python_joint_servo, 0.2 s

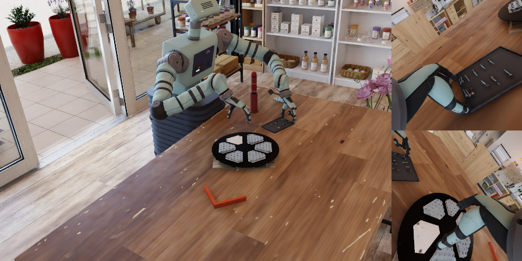R joints 39 63 -16 124 84 -101 71, 501 -256 148, 0 0 -100, 98 18 0, 81, tips 13 -10 103, 18 89 104, 3 89 105. L joints 64 46 -62 92 64 -58 72, 587 89 12, -7 -25 -97, -98 22 2, 42, tips 5 -2 104, 11 -77 105, 5 -37 61. Torso joints 184. Base. Camera 1378 -1670 1007, -55 68 -48, 80 60 -7
right.servo_j([0.688, 1.106, -0.288, 2.171, 1.462, -1.754, 1.231])
right.gripper.move(0.081)
right.move_thumb(0.013, -0.010, 0.103)
right.move_index(0.018, 0.089, 0.104)
right.move_middle(0.003, 0.089, 0.105)
left.servo_j([1.120, 0.803, -1.077, 1.601, 1.109, -1.007, 1.260])
left.gripper.move(0.042)
left.move_thumb(0.005, -0.002, 0.104)
left.move_index(0.011, -0.077, 0.105)
left.move_middle(0.005, -0.037, 0.061)
torso.move(0.184)
base.move(0.000, 0.000, 0.000)

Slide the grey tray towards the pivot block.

right.servo_j([0.687, 1.107, -0.286, 2.170, 1.462, -1.753, 1.229])
right.move_thumb(0.013, -0.011, 0.103)
right.move_index(0.018, 0.089, 0.105)
right.move_middle(0.003, 0.090, 0.105)
left.servo_j([1.119, 0.775, -1.080, 1.609, 1.081, -1.023, 1.298])
left.gripper.move(0.040)
left.move_thumb(0.012, -0.003, 0.105)
left.move_index(0.012, -0.075, 0.105)
